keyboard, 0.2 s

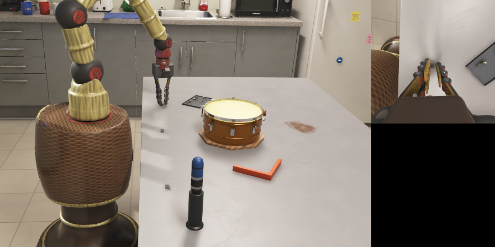R -87 668 1864, 1 100 1, 95 -1 31, 16. Base. Camera 694, 1 39 92, 100 -3 0

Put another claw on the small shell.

> d7 r21 s15 q1 x16
